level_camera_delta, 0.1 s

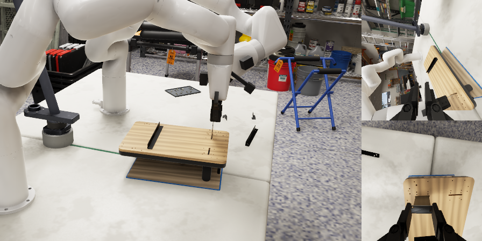R 132 434 1059, 1 100 -7, -17 -7 -98, 38. L 129 351 1188, -83 39 -41, 36 92 16, 11. Camera 610, 2 40 91, 100 -5 0

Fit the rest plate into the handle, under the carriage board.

R500501499502500499462 L500500500
